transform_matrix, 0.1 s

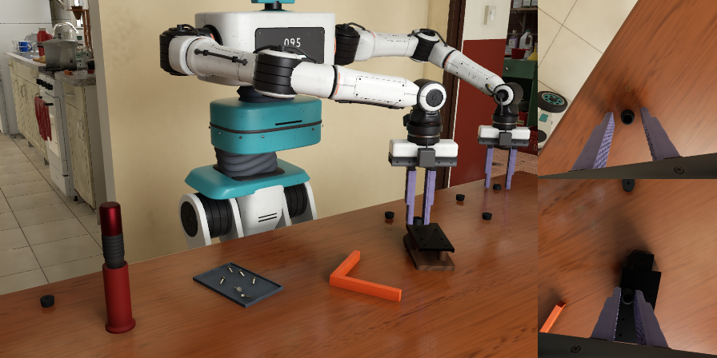R 492 77 73, 0 1 -100, 61 79 1, 22. L 341 603 16, 0 1 -100, 76 65 1, 44. Base. Camera 1196 -792 480, -79 55 -29, 57 82 0
right matrix: -0.789 0.615 0.003 0.492 0.615 0.789 0.008 0.077 0.003 0.008 -1.000 0.073; gripper: 0.022
left matrix: -0.654 0.757 0.003 0.341 0.757 0.654 0.005 0.603 0.002 0.005 -1.000 0.016; gripper: 0.044
base: 0.000 0.000 0.000

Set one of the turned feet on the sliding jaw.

right matrix: -0.790 0.613 0.004 0.492 0.613 0.790 0.011 0.076 0.003 0.011 -1.000 0.062; gripper: 0.016
left matrix: -0.654 0.757 -0.002 0.342 0.757 0.654 -0.001 0.603 0.000 -0.002 -1.000 0.015
